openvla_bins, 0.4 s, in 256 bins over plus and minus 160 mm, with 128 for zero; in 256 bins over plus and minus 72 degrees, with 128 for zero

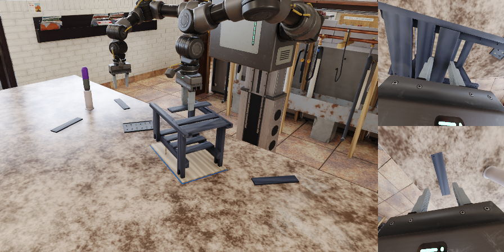R -378 -226 1587, -3 90 44, -85 21 -48, 55. L -4 -77 1039, -3 90 44, -49 -40 78, 37. Base. Camera 624, 3 -90 -44

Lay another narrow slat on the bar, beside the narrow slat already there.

128 128 128 128 128 128 129 128 141 136 131 130 125 62 128 128 128
